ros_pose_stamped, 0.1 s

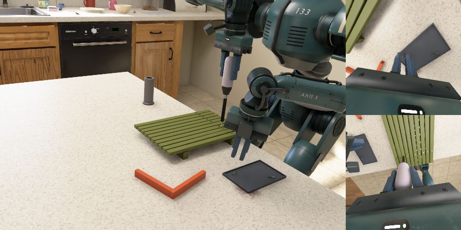R 419 65 222, 0 0 -100, 3 -100 0, 34. L 512 242 60, 3 -13 -99, -56 82 -13, 12. Base. Camera 1098 768 485, -52 -76 -39, -84 54 7
right_pose: {position: {x: 0.4192, y: 0.0648, z: 0.2216}, orientation: {x: -1.000, y: -0.015, z: 0.000, w: 0.001}}
right_gripper: {position: 0.0337}
left_pose: {position: {x: 0.5123, y: 0.2418, z: 0.0599}, orientation: {x: 0.294, y: -0.953, z: 0.068, w: 0.008}}
left_gripper: {position: 0.0120}
base: {forward: 0.0000, left: 0.0000, turn_left: 0.000}

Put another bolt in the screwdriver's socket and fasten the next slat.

right_pose: {position: {x: 0.4190, y: 0.0648, z: 0.2226}, orientation: {x: -1.000, y: -0.015, z: 0.000, w: 0.001}}
right_gripper: {position: 0.0004}
left_pose: {position: {x: 0.5124, y: 0.2419, z: 0.0599}, orientation: {x: 0.294, y: -0.953, z: 0.068, w: 0.008}}
